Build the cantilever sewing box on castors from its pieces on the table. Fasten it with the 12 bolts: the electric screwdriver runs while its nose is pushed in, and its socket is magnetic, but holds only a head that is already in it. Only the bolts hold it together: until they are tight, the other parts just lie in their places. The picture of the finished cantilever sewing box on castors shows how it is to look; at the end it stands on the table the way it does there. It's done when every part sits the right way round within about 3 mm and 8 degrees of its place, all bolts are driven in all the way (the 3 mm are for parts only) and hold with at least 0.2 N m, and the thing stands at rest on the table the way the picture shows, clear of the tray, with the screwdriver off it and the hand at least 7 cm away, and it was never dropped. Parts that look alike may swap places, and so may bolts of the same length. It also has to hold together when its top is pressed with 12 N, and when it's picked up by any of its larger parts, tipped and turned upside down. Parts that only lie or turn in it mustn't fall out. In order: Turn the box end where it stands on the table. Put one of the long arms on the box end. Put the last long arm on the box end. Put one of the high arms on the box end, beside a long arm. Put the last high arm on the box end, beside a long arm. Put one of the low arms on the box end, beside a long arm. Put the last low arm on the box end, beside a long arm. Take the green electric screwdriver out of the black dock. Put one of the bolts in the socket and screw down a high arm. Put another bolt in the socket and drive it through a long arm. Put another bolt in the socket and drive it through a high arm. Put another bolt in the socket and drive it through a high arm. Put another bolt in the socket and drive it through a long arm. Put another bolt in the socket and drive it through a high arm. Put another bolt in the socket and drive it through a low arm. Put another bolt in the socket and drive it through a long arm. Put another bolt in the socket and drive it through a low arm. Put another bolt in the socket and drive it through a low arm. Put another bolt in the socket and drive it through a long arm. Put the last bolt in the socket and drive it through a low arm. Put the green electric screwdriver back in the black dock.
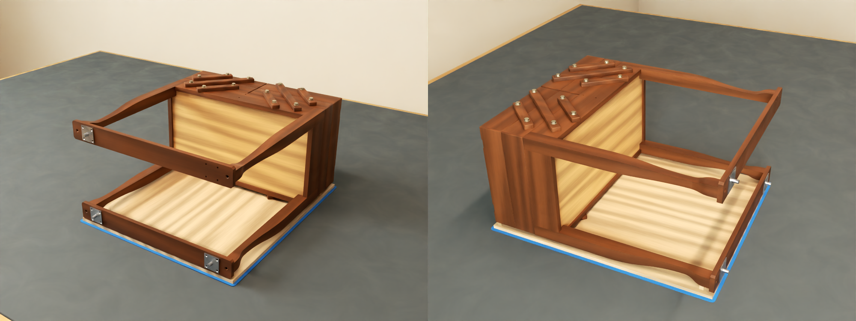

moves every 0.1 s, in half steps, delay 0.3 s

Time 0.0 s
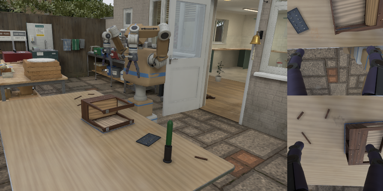C515 R426562703500600501560501420126t500426646i500574647e430495759 L483564625500600500441500580126t500575646i500426647e535491647

R501498506 L501496503
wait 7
R501498503
hold
hold
hold
hold
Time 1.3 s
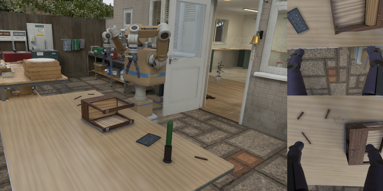C515 R426562703500600501560501420126t500426646i500574647e430495759 L483564625500600500441500580126t500575646i500426647e535491647

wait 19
R501486506e498496492 L501486506e497490498
R501470506e498482489 L501468506e497472498
R502456504e500464493 L501454503e497458498
R502452504e503456495 L501450503e496454499
R501456506e503460495 L501454503e494458498
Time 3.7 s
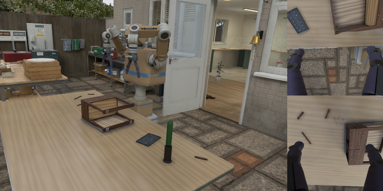C515 R426560703500600501560500420126t500426646i500574647e430493759 L483562625500600500441500580126t500575646i500426647e535488647

R499470504e503474495 L499468504
L499486504
hold
hold
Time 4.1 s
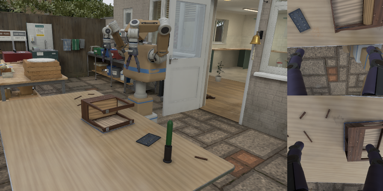C515 R426551703500600501560501420126t500426646i500574647e430485758 L483553625500600500441500580126t500575646i500426647e534480647

hold
hold
hold
hold
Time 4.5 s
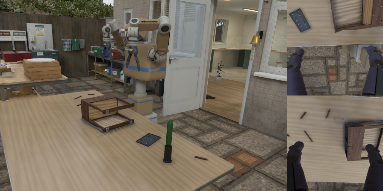C515 R426550703500600501560501420126t500426646i500574647e430485758 L483553625500600500441500580126t500575646i500426647e535480647

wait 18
L504498501500498500500
L514500497500494500500
L529502493502486501500
L544506489504478501500
L559512484506470499500e542512492
L572520486507464500500
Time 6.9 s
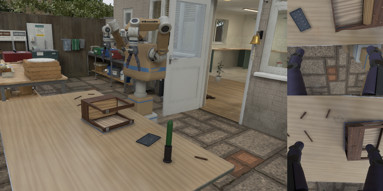C515 R425550703500600501560501420126t500426646i500574647e430484758 L484553624500600500438500579126t500575646i500426647e537480646

L583532491512458501500e566524489
L588542499517452500500
L587552511520450499500e571544485
L582562522523446499500e575554486
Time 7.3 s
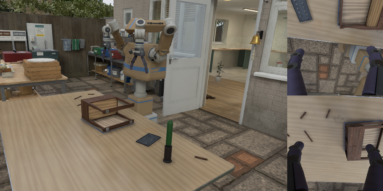C515 R426550703500600501560501420126t500426646i500574647e430484758 L497557621499600505422496562126t500575646i500426647e550484644

L573570535527442499500
L553570543530442499500e568576486
L530568545530444499500
L508560544528444497500
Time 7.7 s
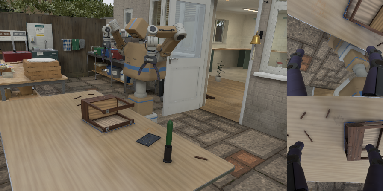C515 R426550703500600501560501420126t500426646i500574647e430484758 L515569623493598520405488528126t500575646i500426647e567497641

L490552544527446496500
L474550545528448495500e521580483
L460544545526452494500e506582477
L446538551527456492500e490586472
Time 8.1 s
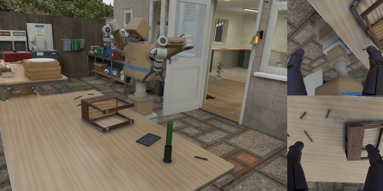C515 R426550703500600501560501420126t500426646i500574647e430485758 L519583632482592535402487484126t500575646i500426647e577514638

L438530552525464488500e474576468
L434524554523470484500
L436518555518474481500
L435508553515476478500e439540466
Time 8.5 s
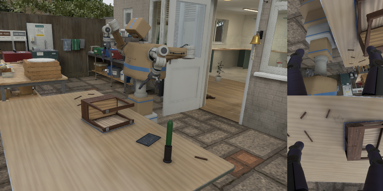C515 R426550703500600501559501420126t500426646i500574647e429484758 L510592641473585545413498451126t500575646i500426647e576530633

Re502502497 L439504550509478477500e430520464
L446500543501480474500e425500468
Re511508495 L456498536495482472500e424492473
L465494527489482473500e426476477
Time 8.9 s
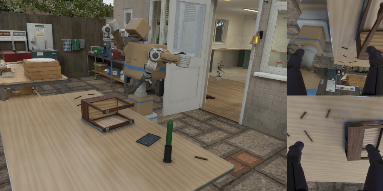C515 R426550703500600501559501420126t500426646i500574647e429484758 L497596652476583551424517437126t500575646i500426647e564538626

L473494518484480474500e431466484
L479488510478478475500e435454489
Re498500496 L484488499476478479500e438448494
L490488490474478482500e450448500
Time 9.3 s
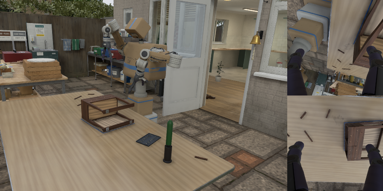C515 R426550703500600501560501420126t500426646i500574647e430485758 L488597658487589545437527427126t500575646i500426647e549535621

L493486486474478485500e456444504
L498488482473476486500e463448509
L500484478473478489500e469448510
L503486478476480493500e475454512
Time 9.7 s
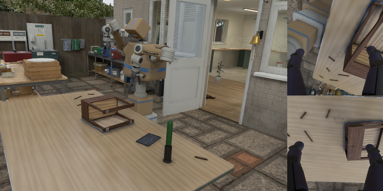C515 R425550703500600501560501420126t500426646i500574647e430485758 L485595657495596527454522414126t500575646i500426647e538524620

L502484479479482495500
L502486482483486496500e485468512
L502488487486488495500
L503490492489492498500
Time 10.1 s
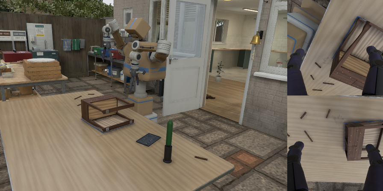C515 R426550703500600501560501420126t500426646i500574647e429484758 L485593651498600509469508405126t500575646i500426647e533514623

hold
hold
hold
hold
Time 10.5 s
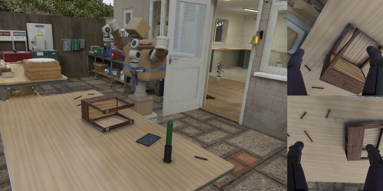C515 R426550703500600501560501420126t500426646i500574647e430484758 L486591648500600500477500403126t500575646i500426647e531510624

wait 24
B502500500
B509502500
B518504500
B522504500
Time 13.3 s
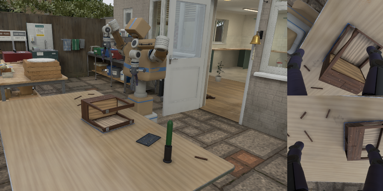C515 R426550703500600501560501420126t500426646i500574647e430484758 L486591648500600500477500403126t500575646i500426647e531510624

B520503500
hold
hold
hold
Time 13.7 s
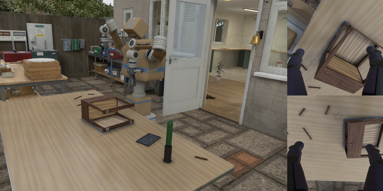C515 R419551696500600501560501420126t500426646i500574647e424485752 L479591641501600501477501403126t500575646i500426647e525511618

hold
hold
hold
hold
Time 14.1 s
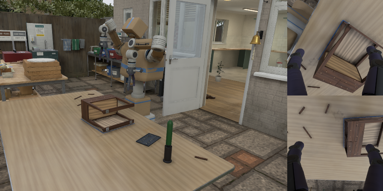C515 R420550697500600501560501420126t500426646i500574647e424484752 L480591642500600500477500403126t500575646i500426647e525510618

hold
hold
hold
hold
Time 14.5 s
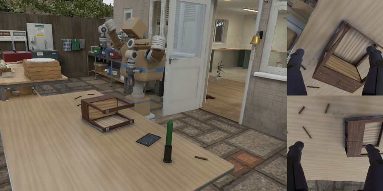C515 R419550697500600501560501420126t500426646i500574647e424484752 L479591641500600500477500403126t500575646i500426647e525510618

hold
hold
hold
hold
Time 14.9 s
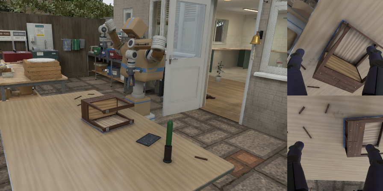C515 R420550697500600501560501420126t500426646i500574647e424484752 L480591641500600500477500403126t500575646i500426647e525510618

L489500505500494500500
L474504509500488500500e471486507
L452512513500478500500e448474516
L431514516500470500500e429476522
L420518518499464502500
L418520517499464502500
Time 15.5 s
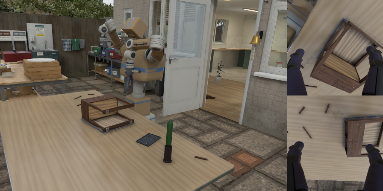C515 R420550697500600501560501420126t500426646i500574647e423484752 L474593642501600500485501401126t500575646i500426647e519507619

L416522520499462502500
L416520520499462502500
L416520520499462502500
L419520520501462503500
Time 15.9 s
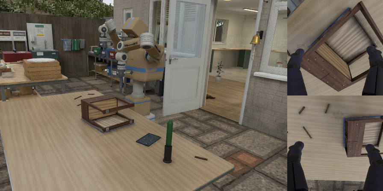C515 R419550697500600501560501420126t500426646i500574647e424485752 L459597645501600500507500400126t500575646i500426647e506507623

L420520521501462503500
L418520521499462502500
L418522521499462502500
L419522520499462502500
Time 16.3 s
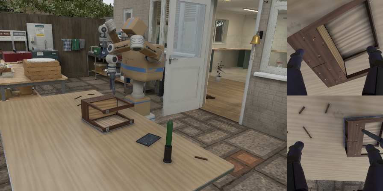C515 R419550697500600501560501420126t500426646i500574647e424485752 L440602649501600501538500407126t500575646i500426647e486512631

L428518517499466502500
L439514512498470503500
L463514509498482503500
L484518506499490502500
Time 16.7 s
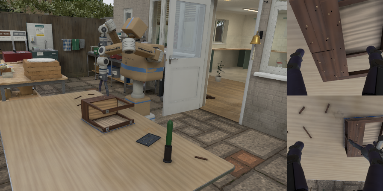C515 R419550697500600501560501420126t500426646i500574647e424485752 L423607652501600501561500420126t500575646i500426647e472519642

L498514503
hold
hold
hold
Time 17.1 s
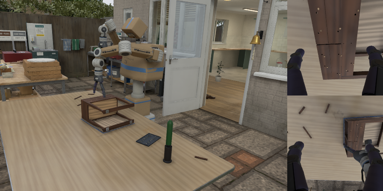C515 R419550697500600501560501420126t500426646i500574647e424484752 L418611653501600500568500426126t500575646i500426647e468522646

hold
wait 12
L503502502
L505514503e498504499
L506528502t500498501i500504501
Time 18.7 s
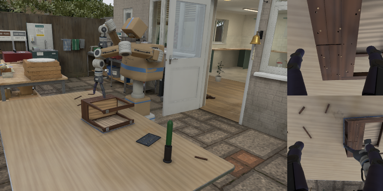C515 R419550697500600501560501420126t500426646i500574647e424485752 L418611653500600500568500426126t500575646i500426647e468522646

L508540503t500494502i500509503
L508546503t500489504i500517505
L503538502501502503500t500483504i500526505
L503530502
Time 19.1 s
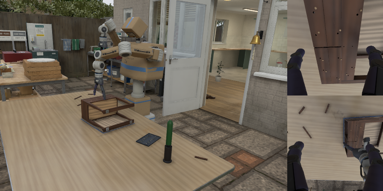C515 R419550697500600501560501420126t500426646i500574647e423484752 L419617653501600500568500426126t500572647i500430648e468525645

L503520502t500488501i500518501
L504514501t500495500i500512500
Lt500503498i500500499
Lt500508498i500493498
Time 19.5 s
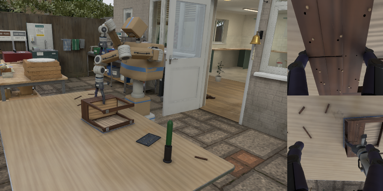C515 R419550697500600501560501420126t500426646i500574647e423484752 L419623653499600500567501426097t500558650i500445651e468530644

L502500501t500508498i500492498
Lt500499500i500502500
Lt500483500i500523500
Lt500474500i500537498
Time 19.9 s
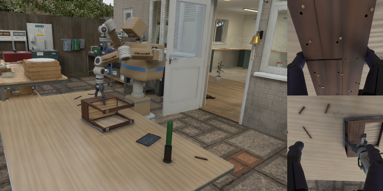C515 R419550697500600501560501420126t500426646i500574647e423484752 L419625653499600500567501426109t500565648i500439649e468530644

Lt500479500i500532498
Lt500482500i500533497
hold
Li500534497
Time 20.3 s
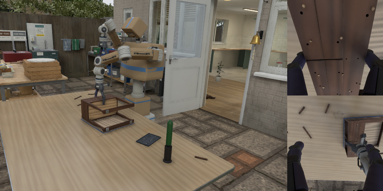C515 R419550697500600501560501420126t500426646i500574647e423484752 L419625653499600501567501426093t500554648i500445649e468531644

L501490503t500484500i500535497
Li500536497
hold
Li500535497
L502486501
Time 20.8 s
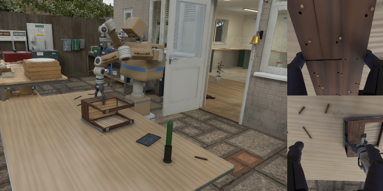C515 R419550697500600501560501420126t500426646i500574647e423484752 L419625653499600501567501426093t500554648i500444648e468530644

L503482502
L503478502
L505478503497500498500
L509482504496506495500
L514484505496512495500
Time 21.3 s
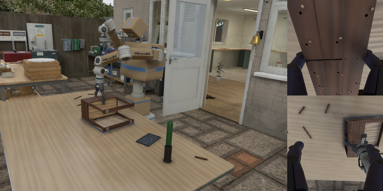C515 R419550697500600501560501420126t500426646i500574647e423484752 L419623653498600501567502426093t500554648i500444648e469530643

L517488504495518497500
L518492505495522497500
L523492506495528497500
L525490505497530498500
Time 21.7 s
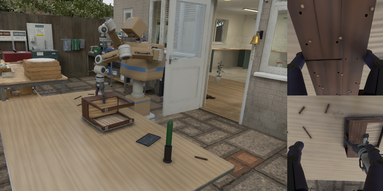C515 R419550697500600501560501420126t500426646i500574647e423484752 L421622653499600500561501421093t500554648i500444648e469528643

L527490504497530498500
L526492501498530496500
L526492501498528496500
L527492499497528498500
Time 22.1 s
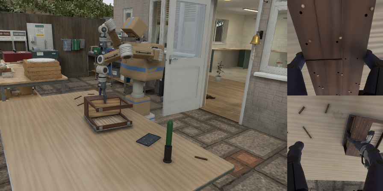C515 R419550697500600501560501420126t500426646i500574647e423484752 L426622654499600500544500410093t500554648i500444648e472526640

L527490499496530499500
L528490497496530499500
L529490496497530498500
L529490493497528498500e514488490
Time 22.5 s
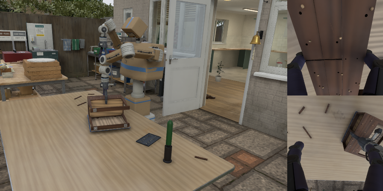C515 R419550697500600501560501420126t500426646i500574647e423484752 L431622653500600500524500403093t500554648i500444648e475525636

L527490492496528499500e515486488
L530492489496530499500
L527490489496530499500e515486488
L527492489496528499500e514488490
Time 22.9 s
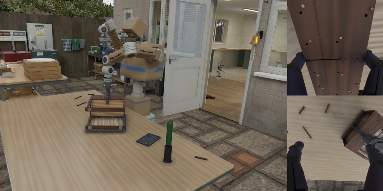C515 R419550697500600501560501420126t500426646i500574647e423484752 L437622651500600500503500400093t500554648i500444648e479523633

L525490488496528499500
L523492487496528499500
L520496489496522499500e512494493
L513500492496514499500e507498497
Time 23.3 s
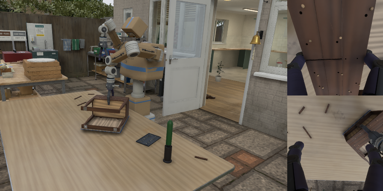C515 R419550697500600501560501420126t500426646i500574647e423483752 L442622648500600500481500402093t500554648i500444648e483521630

Re503504495 L507506497494506501500e498504499
L502508501
L499502504496500502500
L499496504
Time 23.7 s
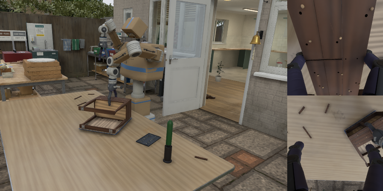C515 R420550697500600501560501420126t500426646i500574647e423484752 L445624646500600500470500405093t500554648i500444648e485521628

hold
hold
hold
Lt500484500i500533498
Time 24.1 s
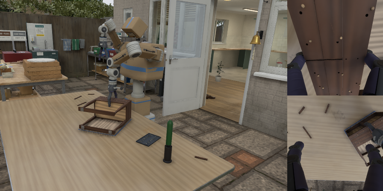C515 R420550697500600501560501420126t500426646i500574647e423484752 L445625646500600500470500405093t500554647i500445648e485522628

L499500504500500500500t500492501i500516501
Lt500501500i500499500
Lt500502500i500497500
Lt500504500i500496500
Lt500514500i500487500
Lt500513499i500488499
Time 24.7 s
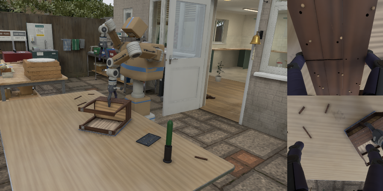C515 R420550697500600501560501420126t500426646i500574647e423484752 L445625646500600501470501405098t500557647i500443648e485522628

Lt500512498
Lt500504499
Lt500501500
Lt500498500
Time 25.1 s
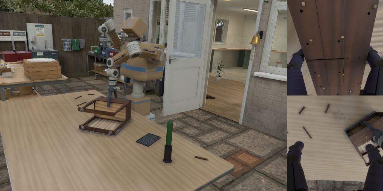C515 R419550697500600501560501420126t500426646i500574647e423484752 L445625646500600500470500405124t500571646i500431648e485522628

L501488503t500499500i500498499e499488504
L501474503t500501500
L502456501t500502500i500497499
L502442501t500501500i500499500
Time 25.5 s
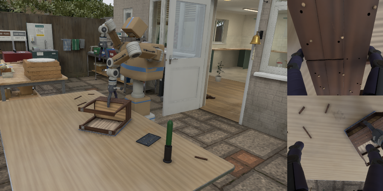C515 R419550697500600501560501420126t500426646i500574647e423484752 L445625646500600500470500405126t500572646i500429647e485521629

L503442502t500501500i500498500
L502452504t500501500
L501466503
hold
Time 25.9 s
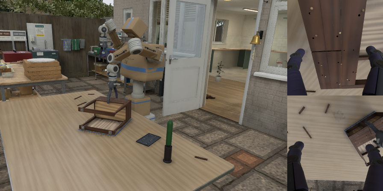C515 R420550697500600501560501420126t500426646i500574647e424484752 L445615646500600500470500405126t500574646i500427646e488515629

hold
hold
hold
hold
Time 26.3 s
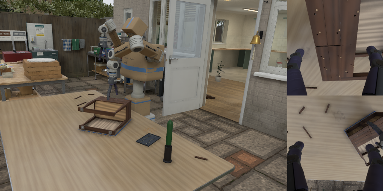C515 R420550697500600501560501420126t500426646i500574647e424484752 L445611646500600500470500405126t500575646i500426646e489512629

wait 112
R497502508t500505500i500495500 L501496503t500494500i500506500
R488514518500496500500e468496515 L501494503502500501500
R474528531500494500500t500511500i500489500e445494531 L499490504504500505500t500488500i500512500
R459544547500490500500t500511500i500489500e431494548 L499488504505500506500t500489500i500512500
R451556558500488500500t500509500i500489500e431500555 L501488506508500506500t500491500i500512500
R446562565498488499500t500506500i500490500 L499484504510500507500t500495500i500511500
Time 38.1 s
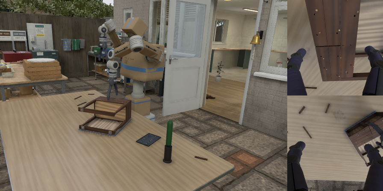C515 R418552698500600501561501421121t500431646i500569647e418483755 L445611646499600501470501405120t500569646i500432647e490512628

R445562564498488499500t500505500i500489500 L498480506512500508500t500495500i500512500
R443560563500486500500t500505500i500489500 L498480506513500509500t500495500i500512499
R443560563500486500500t500507499i500489497 L498480506515500510500t500493500i500512494
R443560565500488500500t500508499i500489492e451526547 L498480506514500512500t500492500i500512488
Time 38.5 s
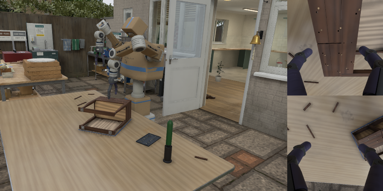C515 R407564710500600500567500426096t500442647i500555647e402485767 L445608646494600507470505405094t500557646i500447647e495512625

R443560565500488500500t500508500i500488487 L498478506514500512500t500492499i500512485
R445562567502486501500t500508497i500488487 L500478507515500510500t500492496i500511490
R446566565501486503500t500508494i500489491 L498480506515500510500t500492492i500511495
R445564564499488502500t500508491i500490496 L498482506515500510500t500491490i500510499
